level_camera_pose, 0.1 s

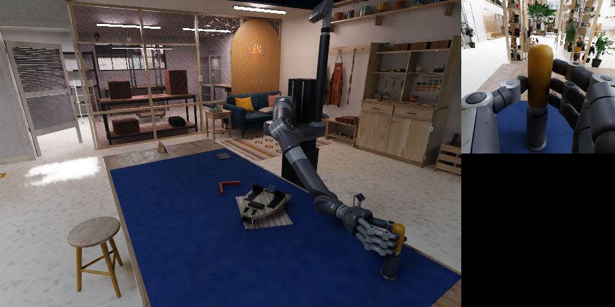R 523 547 683, 50 -1 -87, -87 1 -50, 29, tips 0 -26 174, 30 26 177, 0 26 177, -30 26 177. Base. Camera 690, -1 33 94, 100 2 0
R631637421550499413413501450029t500500500i500500500m500500500r500500500 B500500500

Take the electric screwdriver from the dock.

R631637421550499413413501450014t500522492i500486496m500487496r500486496
